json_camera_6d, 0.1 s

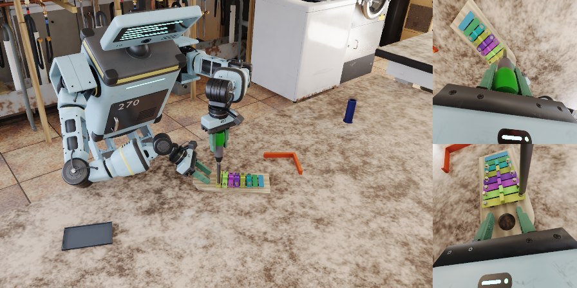R -34 120 1495, 76 58 31, -5 52 -85, 48. L 8 6 1369, 0 85 53, -82 30 -49, 38. Base. Camera 915, 3 -85 -53
{"right": {"position": [-0.034, 0.120, 1.495], "rotation": [0.652, -0.628, -0.424, -0.050, 0.523, -0.851], "gripper": 0.048}, "left": {"position": [0.008, 0.006, 1.369], "rotation": [0.573, 0.438, -0.692, -0.819, 0.304, -0.486], "gripper": 0.038}, "base": [0.000, 0.000, 0.000]}

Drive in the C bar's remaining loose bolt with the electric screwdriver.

{"right": {"position": [-0.035, 0.124, 1.498], "rotation": [0.661, -0.621, -0.421, -0.052, 0.523, -0.851], "gripper": 0.048}, "left": {"position": [0.006, 0.006, 1.371], "rotation": [0.636, 0.412, -0.653, -0.772, 0.344, -0.535], "gripper": 0.028}, "base": [0.000, 0.000, 0.000]}
